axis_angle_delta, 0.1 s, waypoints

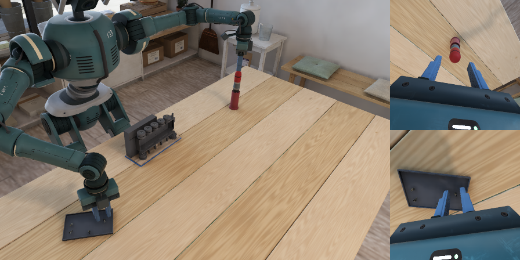R 502 -302 25, 0 0 -100, 30 95 0, 24. L 404 543 231, 0 -1 -100, -54 84 -1, 60. Base. Camera 1121 -616 850, -51 62 -60, 75 66 4

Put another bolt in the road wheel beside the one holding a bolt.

right position: 0.0 0.0 0.0; rotation: 0.08 0.09 -0.99 0.5; gripper: 1.2
base: 0.0 0.0 0.0
